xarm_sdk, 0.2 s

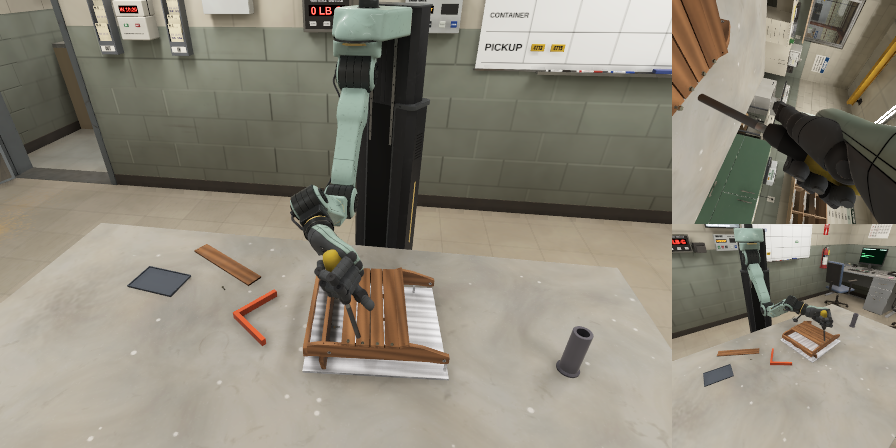R 727 431 229, 87 31 -39, -26 95 16, 0, tips 79 115 95, 28 40 87, 7 38 83, -15 33 70. Base. Camera 1148 823 768, -64 -56 -53, -65 76 -1
arm.set_servo_cartesian([727.2, 431.1, 228.9, 157.6, 65.1, 174.9])
arm.set_gripper_position(0)
arm.move_thumb(79.2, 115.1, 94.7)
arm.move_index(28.0, 39.7, 86.6)
arm.move_middle(7.0, 37.6, 83.4)
arm.move_ring(-14.6, 33.3, 70.0)
base.move(0.0, 0.0, 0.0)

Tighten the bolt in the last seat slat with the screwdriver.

arm.set_servo_cartesian([723.6, 440.2, 237.4, 182.3, 69.0, 197.7])
arm.move_thumb(79.1, 114.6, 95.7)
arm.move_index(28.0, 39.5, 82.6)
arm.move_middle(7.1, 40.2, 77.1)
arm.move_ring(-14.9, 37.9, 65.7)
